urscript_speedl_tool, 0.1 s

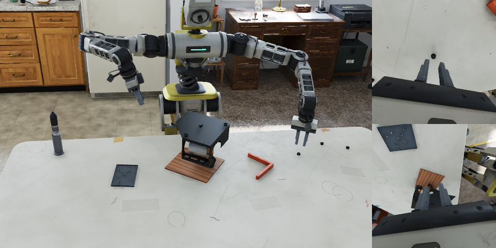R -169 742 1497, 34 94 4, -13 0 99, 24. L 565 968 1556, 0 100 0, -93 0 37, 24. Base. Camera 1037, 1 49 87, 100 -3 0

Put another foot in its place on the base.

speedl(in_tool([0.000, 0.000, 0.000, 0.00, 0.00, 0.00]), a=5) # right
rq_move(199) # right
speedl(in_tool([0.005, -0.009, 0.070, 0.00, 0.00, 0.00]), a=5) # left
rq_move(198) # left
set_base([0.000, 0.000, 0.00])
